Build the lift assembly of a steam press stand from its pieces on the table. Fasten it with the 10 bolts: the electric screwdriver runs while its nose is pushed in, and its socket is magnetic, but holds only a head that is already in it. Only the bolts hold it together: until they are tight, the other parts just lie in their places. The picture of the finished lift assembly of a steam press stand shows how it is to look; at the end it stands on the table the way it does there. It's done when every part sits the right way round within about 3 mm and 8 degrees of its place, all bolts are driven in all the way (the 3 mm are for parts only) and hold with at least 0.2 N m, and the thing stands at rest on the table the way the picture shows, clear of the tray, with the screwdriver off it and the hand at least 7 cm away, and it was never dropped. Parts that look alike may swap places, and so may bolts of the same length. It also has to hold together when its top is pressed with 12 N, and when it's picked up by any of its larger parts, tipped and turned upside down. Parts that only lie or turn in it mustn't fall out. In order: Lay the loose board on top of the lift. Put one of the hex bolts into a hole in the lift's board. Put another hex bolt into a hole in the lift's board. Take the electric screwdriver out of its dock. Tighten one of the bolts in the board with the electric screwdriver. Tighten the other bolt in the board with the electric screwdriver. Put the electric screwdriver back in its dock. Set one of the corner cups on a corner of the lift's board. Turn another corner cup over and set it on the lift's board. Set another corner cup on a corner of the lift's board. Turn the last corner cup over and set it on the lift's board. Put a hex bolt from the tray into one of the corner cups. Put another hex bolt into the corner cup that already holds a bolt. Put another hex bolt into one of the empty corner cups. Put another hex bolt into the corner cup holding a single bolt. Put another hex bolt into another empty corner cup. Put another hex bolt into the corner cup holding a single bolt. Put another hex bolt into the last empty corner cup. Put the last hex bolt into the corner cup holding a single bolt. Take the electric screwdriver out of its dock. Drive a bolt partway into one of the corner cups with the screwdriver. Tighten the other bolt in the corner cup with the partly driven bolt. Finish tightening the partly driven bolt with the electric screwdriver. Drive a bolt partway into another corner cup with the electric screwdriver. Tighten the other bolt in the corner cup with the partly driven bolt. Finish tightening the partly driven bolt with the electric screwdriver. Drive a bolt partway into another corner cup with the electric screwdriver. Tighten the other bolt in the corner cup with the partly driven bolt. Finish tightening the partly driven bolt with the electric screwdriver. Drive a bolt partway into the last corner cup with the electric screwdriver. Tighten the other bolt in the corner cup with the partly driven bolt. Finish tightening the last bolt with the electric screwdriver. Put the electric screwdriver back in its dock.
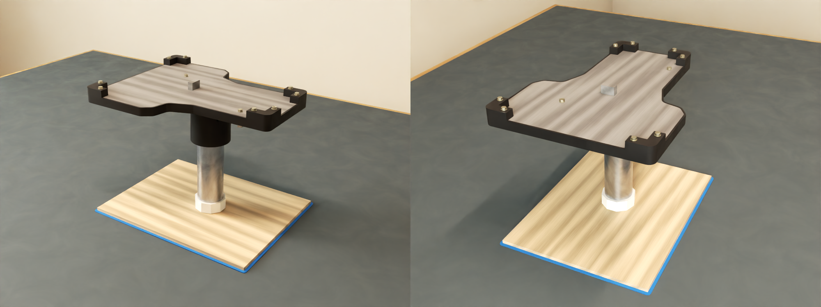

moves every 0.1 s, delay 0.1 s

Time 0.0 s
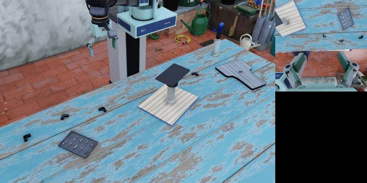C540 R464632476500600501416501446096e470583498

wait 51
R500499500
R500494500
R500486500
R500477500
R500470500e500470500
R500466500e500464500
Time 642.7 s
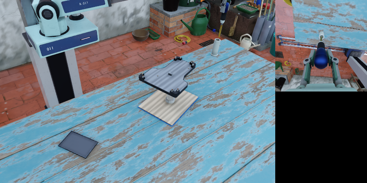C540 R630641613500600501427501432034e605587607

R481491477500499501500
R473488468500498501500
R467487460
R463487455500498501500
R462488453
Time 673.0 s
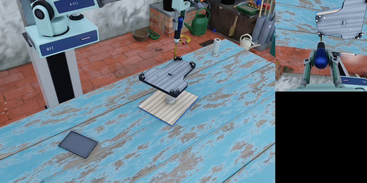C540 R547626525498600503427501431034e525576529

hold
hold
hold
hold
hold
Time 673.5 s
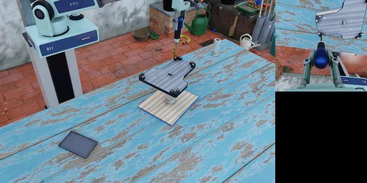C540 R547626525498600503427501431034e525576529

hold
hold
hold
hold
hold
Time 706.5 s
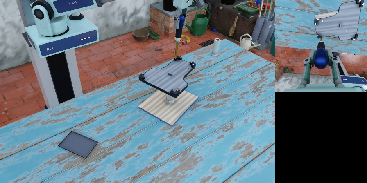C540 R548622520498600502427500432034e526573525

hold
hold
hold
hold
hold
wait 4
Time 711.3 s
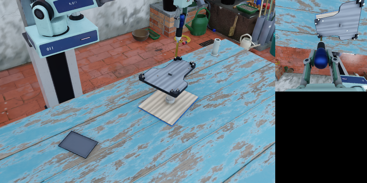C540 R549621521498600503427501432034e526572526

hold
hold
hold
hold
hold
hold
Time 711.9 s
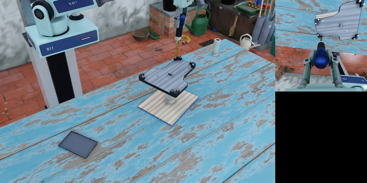C540 R549621521498600503427501432034e526572526

hold
hold
hold
hold
hold
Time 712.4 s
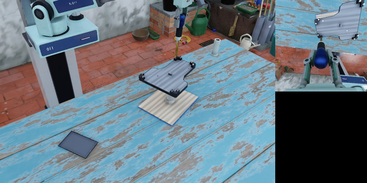C540 R549621521498600503427501432034e526572526

hold
hold
hold
hold
hold
hold
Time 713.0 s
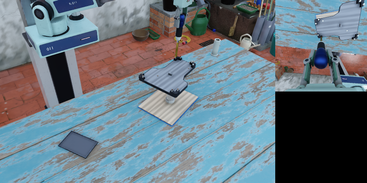C540 R549621521498600503427501432034e526572526

hold
hold
hold
hold
hold
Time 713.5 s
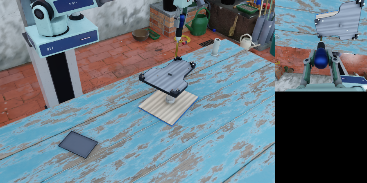C540 R549621521498600503427501432034e526572526

hold
hold
hold
hold
hold
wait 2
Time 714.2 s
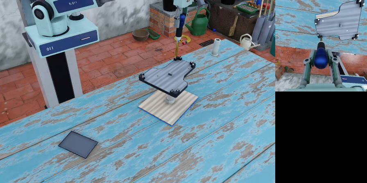C540 R549621521498600503427501432034e526572526

hold
hold
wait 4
R501498500
R501496500
R503494497
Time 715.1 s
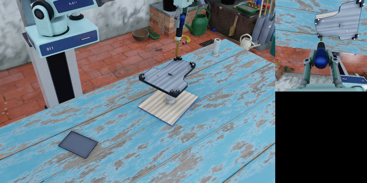C540 R549621521498600503427501432034e526572526

R504493495
R504495495
R502497496
hold
hold
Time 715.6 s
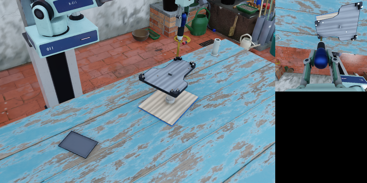C540 R550619519498600503427501432034e528570524

hold
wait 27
R499500501
R497501502
R495502504
R494502504
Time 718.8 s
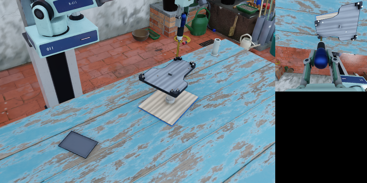C540 R549619519498600503427501432034e527570524

R495502503
R497502501
hold
R500500500
hold
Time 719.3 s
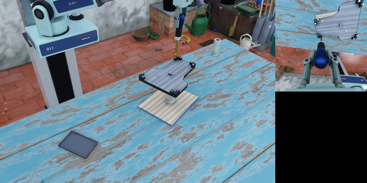C540 R548621520499600503427501432034e526572525

hold
hold
hold
hold
hold
hold
hold
hold
hold
hold
hold
hold
hold
hold
hold
hold
hold
R501499501
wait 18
R499500500501500500500
R499501500
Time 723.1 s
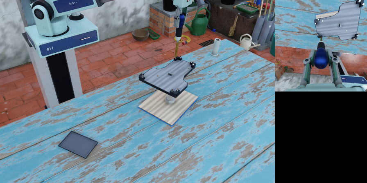C540 R548621521498600503427501432034e526572525

hold
R500501500
hold
hold
hold
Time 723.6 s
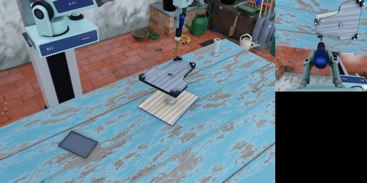C540 R548621520499600503427501432034e526572525

hold
R500501500
hold
hold
hold
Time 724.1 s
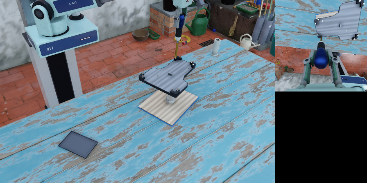C540 R548621520499600503427501432034e526572525

hold
hold
hold
hold
R499501501
hold
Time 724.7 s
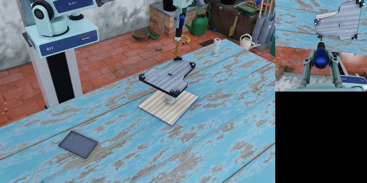C540 R548621520499600503427501432034e526572525

R500501502
hold
hold
R500501501
R500501501
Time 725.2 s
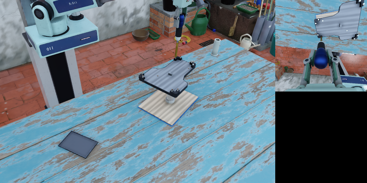C540 R548621521499600503427501432034e526572526

hold
hold
R500501501
hold
hold
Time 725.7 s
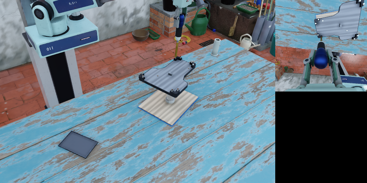C540 R548621521499600503427501432034e526572526

hold
hold
hold
hold
hold
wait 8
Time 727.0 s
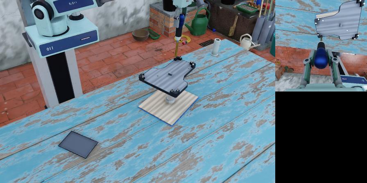C540 R548621521499600503427501432034e526572526

R500501501501500500500
hold
hold
hold
hold
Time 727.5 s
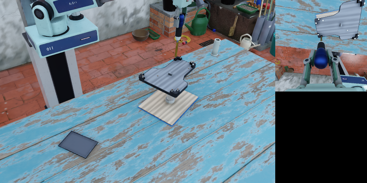C540 R548621521499600503427501432034e526572526

hold
hold
hold
hold
hold
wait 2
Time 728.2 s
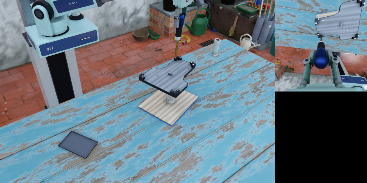C540 R548621521499600503427501432034e526572526

hold
hold
hold
hold
hold
